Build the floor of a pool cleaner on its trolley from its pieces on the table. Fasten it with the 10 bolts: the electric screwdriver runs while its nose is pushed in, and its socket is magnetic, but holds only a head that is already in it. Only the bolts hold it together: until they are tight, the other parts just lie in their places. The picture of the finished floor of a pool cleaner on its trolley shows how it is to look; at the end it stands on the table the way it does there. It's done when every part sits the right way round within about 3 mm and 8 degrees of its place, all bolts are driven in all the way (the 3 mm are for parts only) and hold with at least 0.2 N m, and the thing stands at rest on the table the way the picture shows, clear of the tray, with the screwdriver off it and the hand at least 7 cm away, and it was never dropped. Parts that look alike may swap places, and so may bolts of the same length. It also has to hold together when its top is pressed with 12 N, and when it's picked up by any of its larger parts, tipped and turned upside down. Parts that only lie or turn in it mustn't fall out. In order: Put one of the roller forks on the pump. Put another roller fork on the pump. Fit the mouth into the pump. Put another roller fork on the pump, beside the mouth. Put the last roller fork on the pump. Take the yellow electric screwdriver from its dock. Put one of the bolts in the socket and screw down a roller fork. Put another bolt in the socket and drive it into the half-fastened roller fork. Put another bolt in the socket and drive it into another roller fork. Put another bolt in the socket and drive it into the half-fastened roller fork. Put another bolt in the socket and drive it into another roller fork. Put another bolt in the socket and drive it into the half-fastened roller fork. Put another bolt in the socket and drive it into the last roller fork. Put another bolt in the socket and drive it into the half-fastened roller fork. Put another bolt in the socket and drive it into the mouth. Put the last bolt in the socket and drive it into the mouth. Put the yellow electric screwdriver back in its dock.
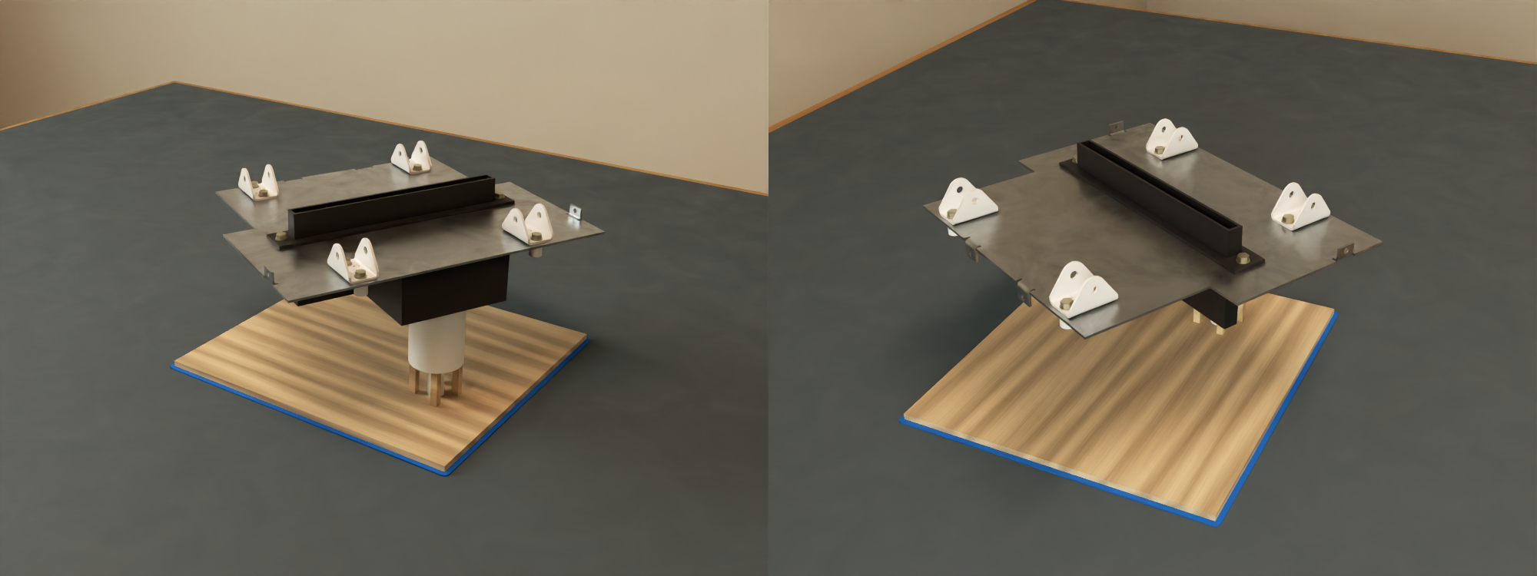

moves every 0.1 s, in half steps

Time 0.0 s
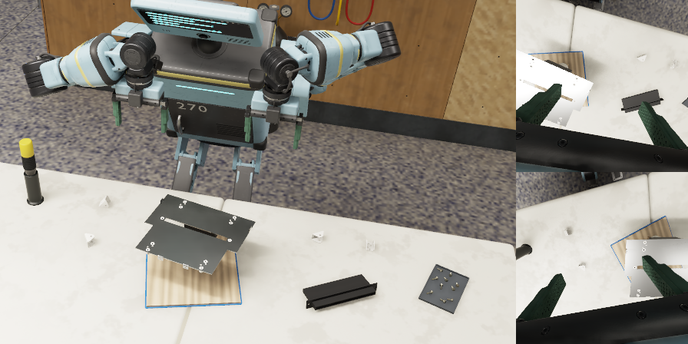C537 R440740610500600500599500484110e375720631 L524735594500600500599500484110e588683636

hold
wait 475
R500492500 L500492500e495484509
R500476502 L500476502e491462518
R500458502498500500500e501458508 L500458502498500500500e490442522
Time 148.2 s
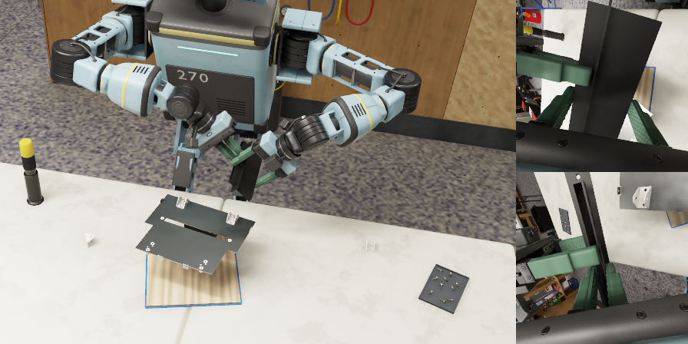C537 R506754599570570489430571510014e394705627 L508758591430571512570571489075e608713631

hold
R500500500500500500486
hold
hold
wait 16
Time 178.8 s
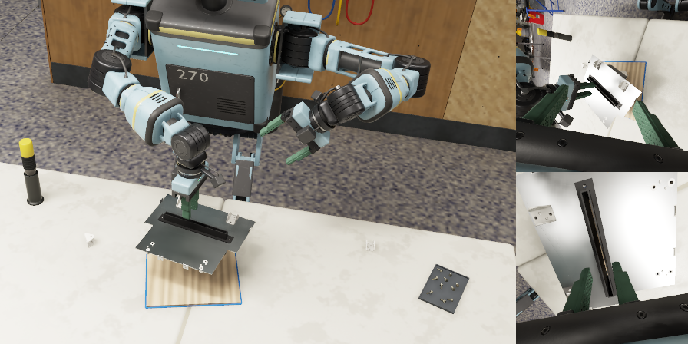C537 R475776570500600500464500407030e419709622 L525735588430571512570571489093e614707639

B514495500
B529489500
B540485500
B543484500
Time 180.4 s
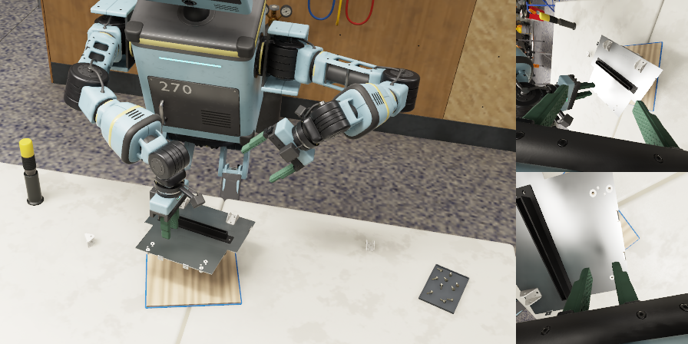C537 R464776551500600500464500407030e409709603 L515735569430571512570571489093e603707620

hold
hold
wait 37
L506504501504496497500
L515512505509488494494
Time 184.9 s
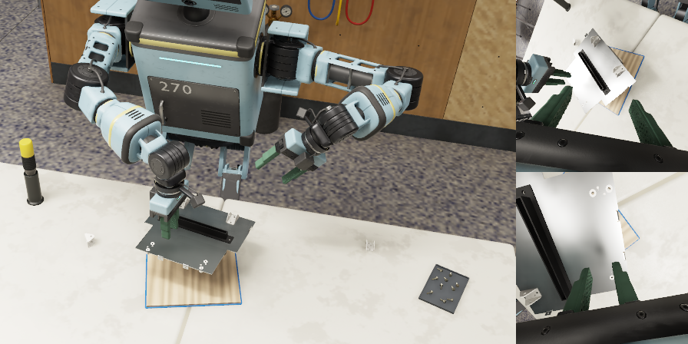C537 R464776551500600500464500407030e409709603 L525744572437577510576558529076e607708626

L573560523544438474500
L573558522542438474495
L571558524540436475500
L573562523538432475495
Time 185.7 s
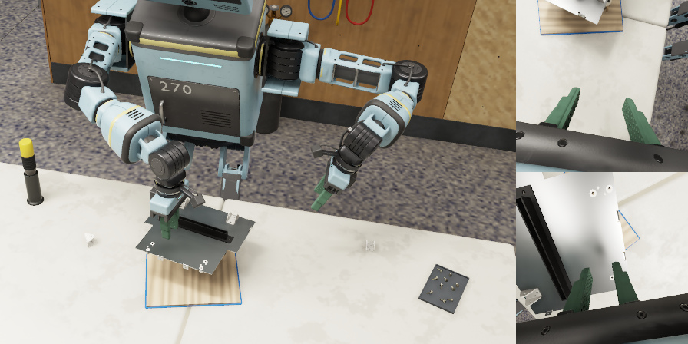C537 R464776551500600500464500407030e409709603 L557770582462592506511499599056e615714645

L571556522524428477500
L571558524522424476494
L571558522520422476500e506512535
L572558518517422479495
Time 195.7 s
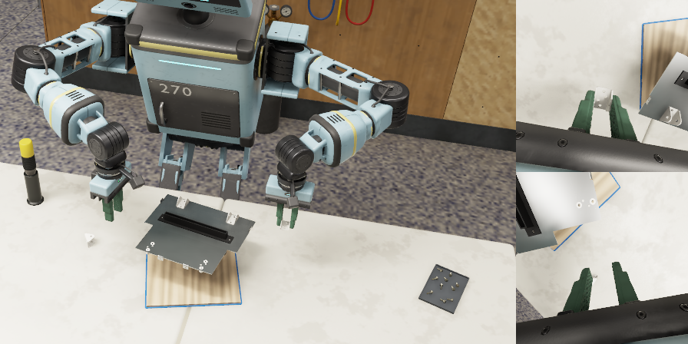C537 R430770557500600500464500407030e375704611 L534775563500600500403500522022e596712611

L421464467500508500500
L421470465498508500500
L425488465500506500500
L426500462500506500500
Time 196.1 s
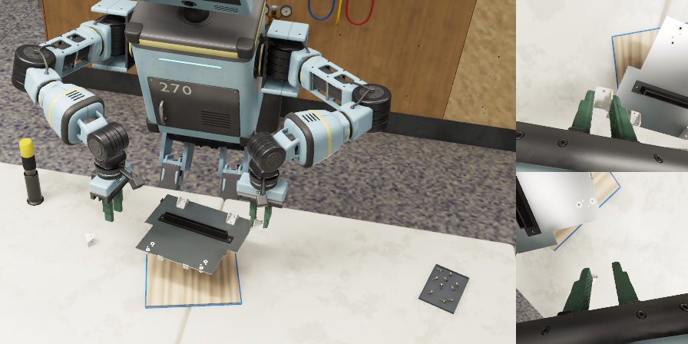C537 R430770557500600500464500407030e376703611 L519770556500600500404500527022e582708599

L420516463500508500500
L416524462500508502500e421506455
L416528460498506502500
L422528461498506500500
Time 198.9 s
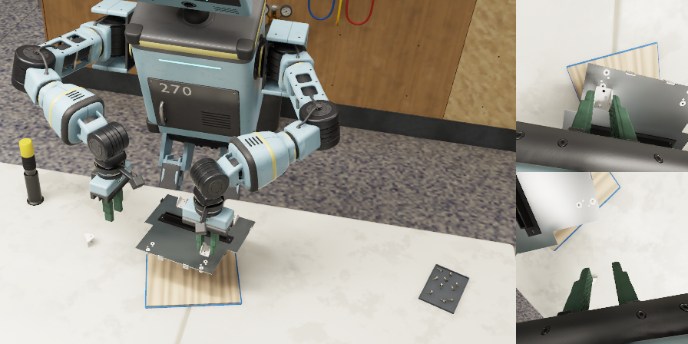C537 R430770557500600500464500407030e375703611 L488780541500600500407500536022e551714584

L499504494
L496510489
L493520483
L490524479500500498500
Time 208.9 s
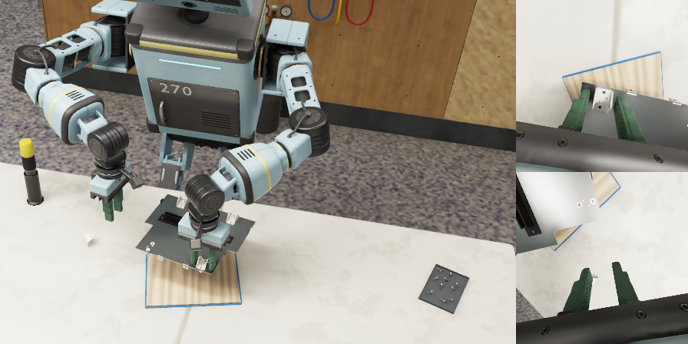C537 R430770557500600500464500407030e375704611 L486788537501600500407501536038e545718583

hold
R498500502 L500496502
R495508507500494500500 L500492502
R488518512500488500505 L500484500
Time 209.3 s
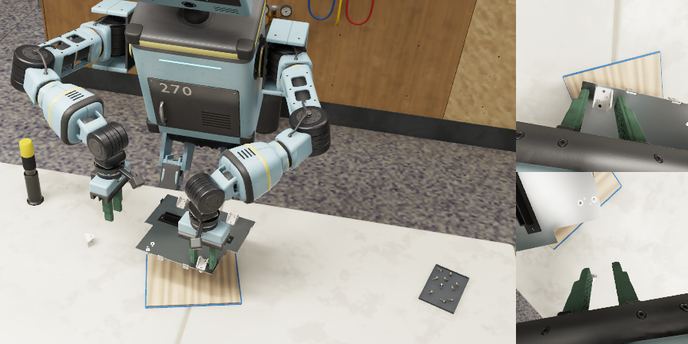C537 R429771558500600500467500406031e375704611 L486787537501600500407501536038e545718583

R478532522500480500500 L498474498
R467544530500472500504 L498464498
R459558542500464500500e455520522 L498462500
R454566547500458500505 L500464500
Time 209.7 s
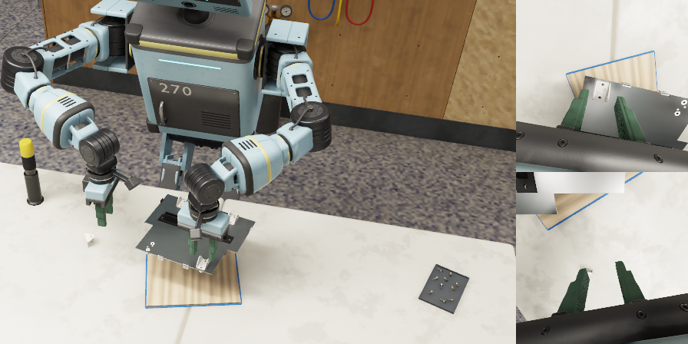C537 R421782566500600500489500401044e367707615 L485779537501600500407501536038e546714583

R452570549500456500500 L500474500
R450570550502456500504 L500486500
R450568548500456500500
R452566547500458500504
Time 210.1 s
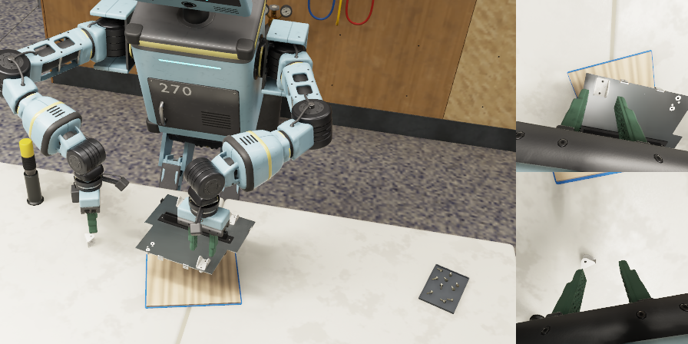C537 R411797576500600500523500403052e356714622 L485776537501600500407501536038e546713584

R460556540500466500500
R469544530500472500500e479512518
R479530520500480500500 Le500494500
R486516513500488502500 L502500500
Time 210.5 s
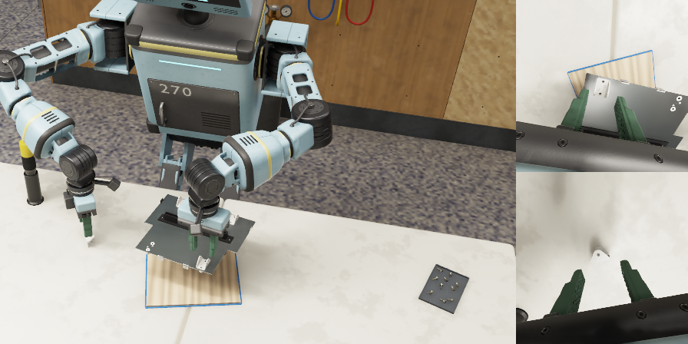C537 R404805582500600500541500409052e351717627 L486776536501600500407501536038e546713583

R495506505
hold
R500500500
hold
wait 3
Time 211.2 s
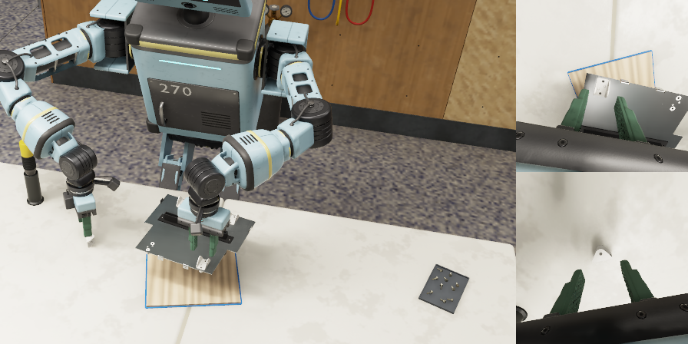C537 R404806583499600500542500409052e351717627 L486776536501600500407501536038e546712583

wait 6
R500508500
R502518500
R502534498
R502548498
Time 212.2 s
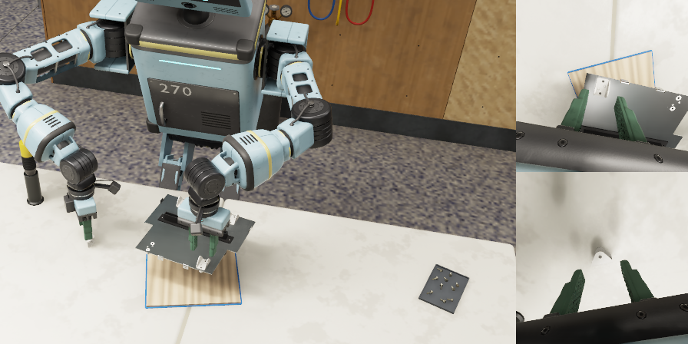C537 R404810583499600500542500409052e351720626 L486776537501600500407501536038e546712583

R500548500
R500536500
R500524500
R500514502
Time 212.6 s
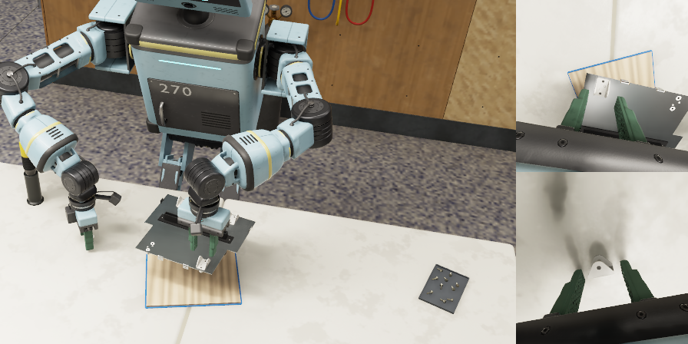C537 R404818583499600500542500409052e353725625 L486776536501600500407501536038e546712583

R500506500
R500502500
hold
R500500500500500500495
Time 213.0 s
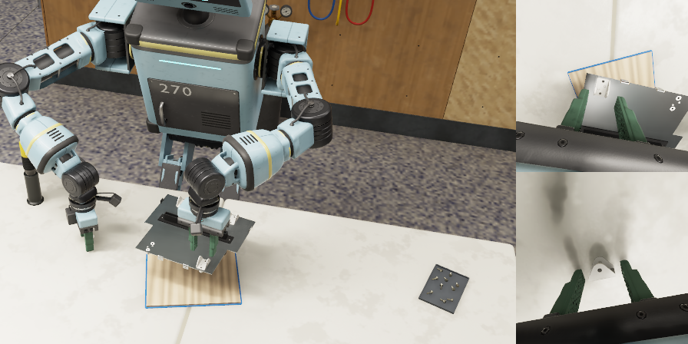C537 R404819583499600500542500409052e353725625 L486776536501600500407501536038e546712583

hold
hold
hold
R500500500500500500485
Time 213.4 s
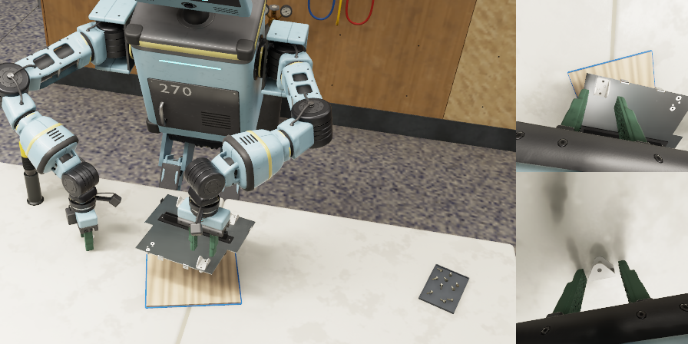C537 R404819583499600500542500409047e353725625 L486776536501600500407501536038e546712583

hold
hold
hold
R500500500500500500491
hold
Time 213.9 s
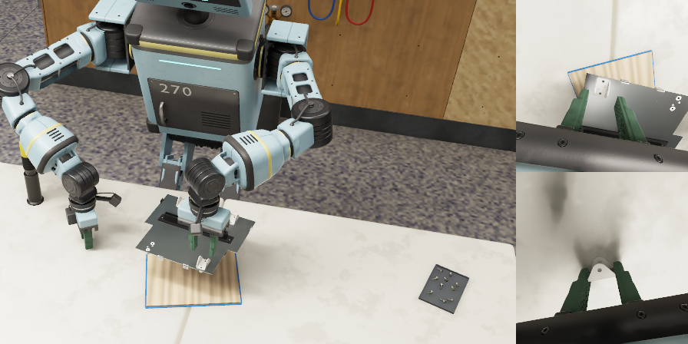C537 R404819583499600500542500409034e353725625 L486776536501600500407501536038e546712583

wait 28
R500498500 L498500500
R500494500 L491498506503502504500
R500486498 L480496512506504509500
R507472495499506494500 L461488523511506516500
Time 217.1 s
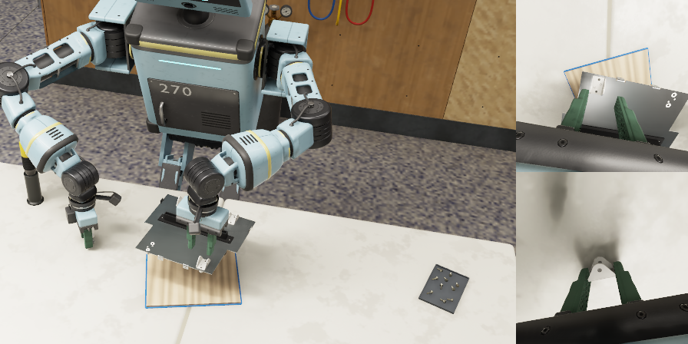C537 R404818583499600500542500409034e353724625 L483776538498600502407497537038e546712583

R515460491496514489500 L441480535517508525500
R528446487491528481500 L427474544518510531500
R541432480487540474500 L421472547520510535503
R549426477488544466500e478480522 L419470547521510537500
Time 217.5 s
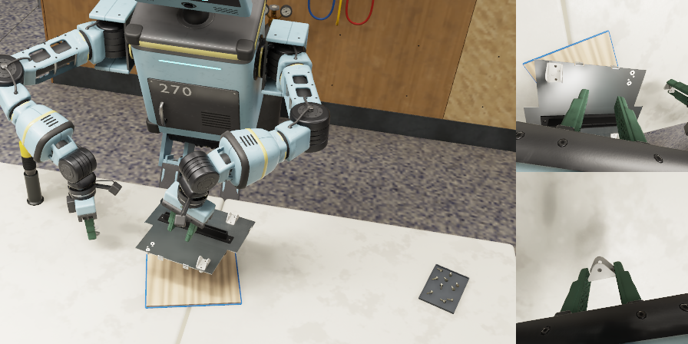C537 R410806580512599492522489403034e349721629 L469771547477596516413472542038e544715583

R550426475489548461500 L421468547521510537500
R554422470492550457500 L423466546519510537495
R558418469494552452500 L423468544517510538500
R559414469497550450500 L428472541517510536500
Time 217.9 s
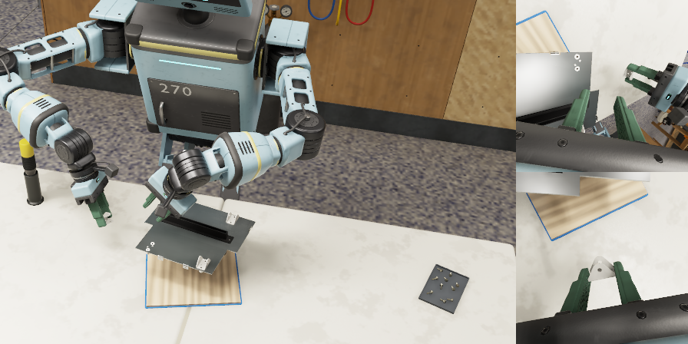C537 R420791574533592479486482403034e345719634 L454764555456585530426447542036e541721583

R558414469499546449500 L437478536514508530500
R548426475502540455500e493496507 L458486524510504521500
R537442481504532463500 L478492512506502513500
R526458487501520473500 L491496506
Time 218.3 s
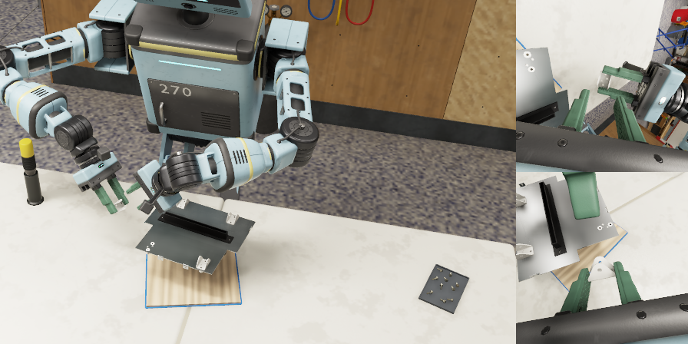C537 R432773568555575463448496415034e343719635 L442760562442571540441430539036e538726583

R517474491501512484500
R508488497
hold
hold
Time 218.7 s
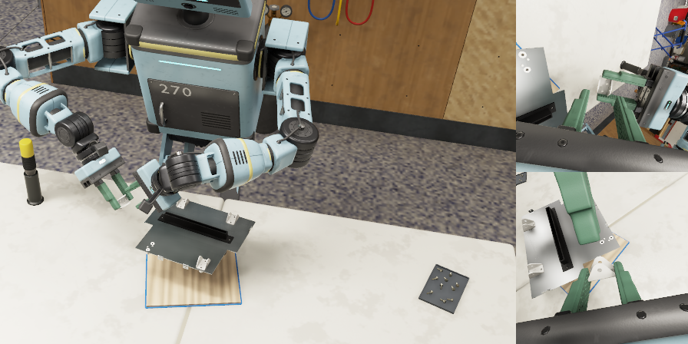C537 R435769567558571460443500418034e343719636 L441760562441570540441429539036e538726583

R500502500500500500500
hold
hold
R500500500
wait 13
L494506503
L487512508
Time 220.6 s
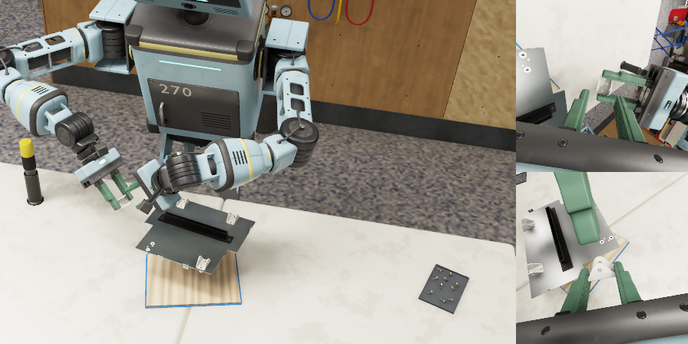C537 R435769567558571460443500418034e343719636 L441760562441570540441429539036e537727583

L474524515498500500500
L465532520
L471530517
L482522511
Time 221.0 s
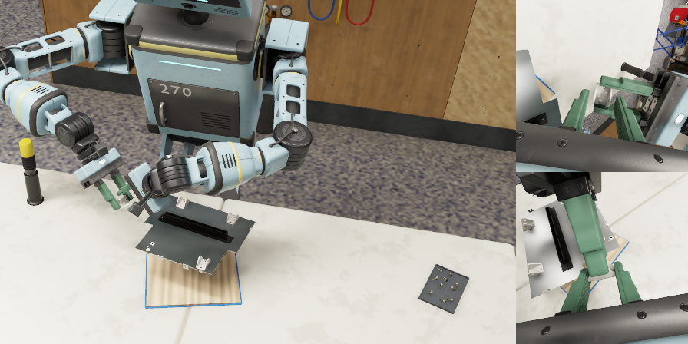C537 R435769567558571460443500418034e343719636 L435766566441571539442429540036e534730584

L491512506
L497506505
hold
hold
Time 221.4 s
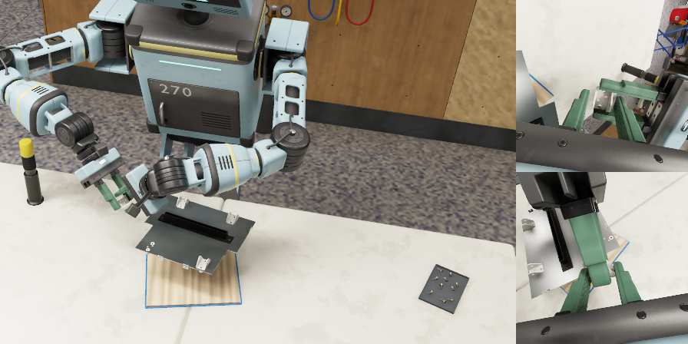C537 R435769567558571460443500418034e343719636 L434768567441571539442429540036e533731584

L500500500500500498487
hold
hold
hold
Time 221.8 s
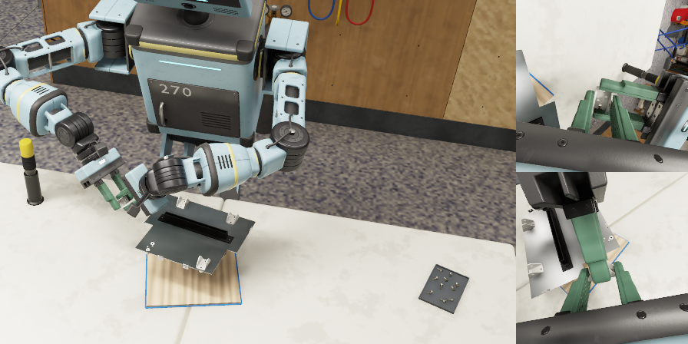C537 R435769567558571460443500418034e343719636 L434768567442571539441430540023e533730584

L500500498500500500490
hold
L500500500
hold
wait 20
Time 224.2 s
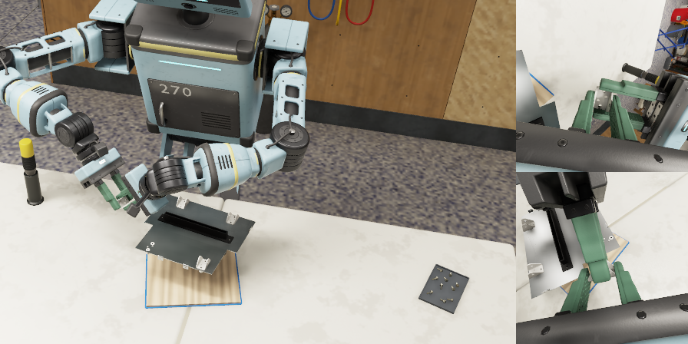C537 R435769567558571460443500418034e343719636 L434768567442571539441430540022e533730584

R500500500500500500514
hold
hold
hold
hold
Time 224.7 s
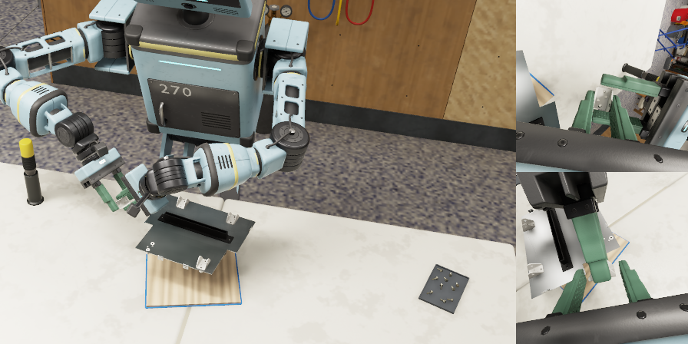C537 R435769567558571460443500418048e343719636 L434768567442571539441430540022e533730584

R496496503
R491488506
R480472514
R469456522
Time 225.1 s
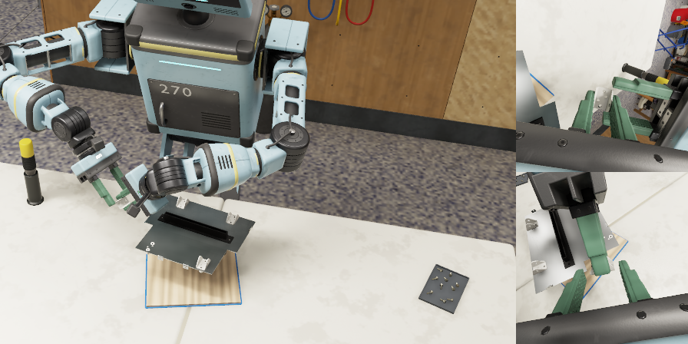C537 R432765569558571460443500418048e341718638 L434768567442571539441430540022e533730584

R464442527 L506498497498500498500
R463436529 L513496494497498492500
R464432527 L526492485493494481500
R468436524e481472540 L540490477486492470500
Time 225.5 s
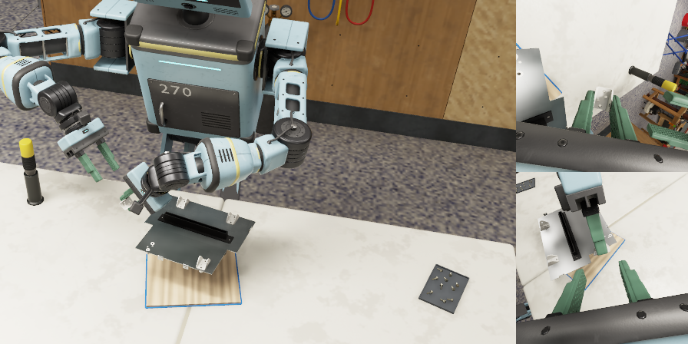C537 R424751575558571460443500418048e335713648 L438767565448578534433438541022e534727583

R477452518 L549496469481490461500
R486472511 L555510466477488453500
R493490505 L549532469475486450500
L542544472475484452500
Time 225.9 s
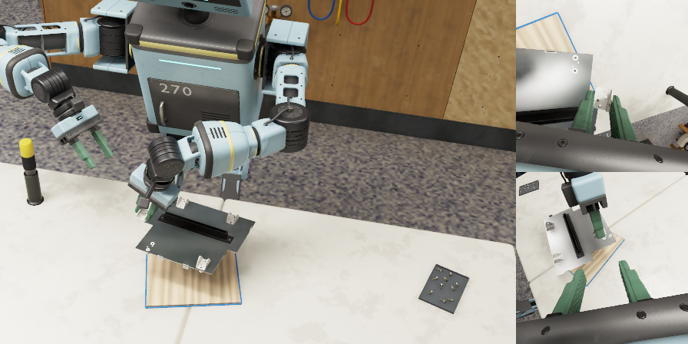C537 R421745577558571460443500418048e333710652 L449771558476596515413472541022e532715583

L531548478477486459500
L523546484480490467500
L516536489484492477500
L511522492489494484500
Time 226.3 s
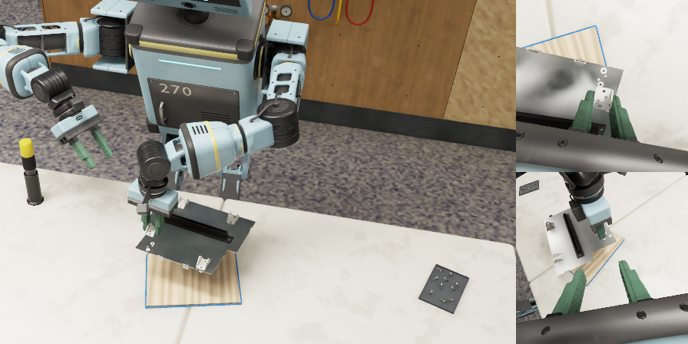C537 R421745577558571460443500417048e333710652 L453779555496600502407496537022e526713583

L506510497
hold
L500500500500500500500
L500500500
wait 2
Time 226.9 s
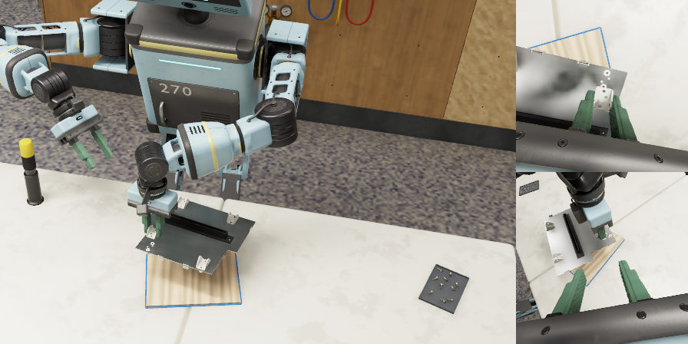C537 R421745577558571460443500418048e333710652 L454781554500600500407500536022e525713583

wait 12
L500502498
L497508492
L494514487
L491520483
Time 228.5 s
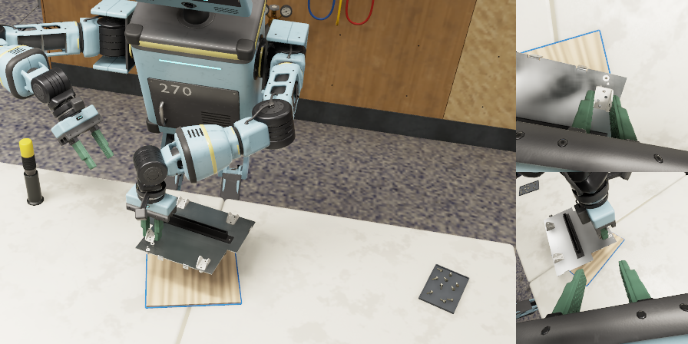C537 R421745577558571460443500418048e333710652 L453783552500600500407500536022e523714583

L493522483
L496518489500500498500
L497512494
L500510498
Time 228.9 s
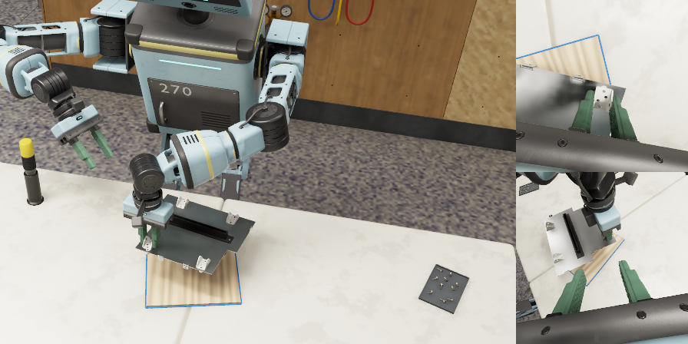C537 R421745577558571460443500418048e333710652 L452786550501600500407501536022e520717584

L502510500
L502508498
L500506498
L500506500
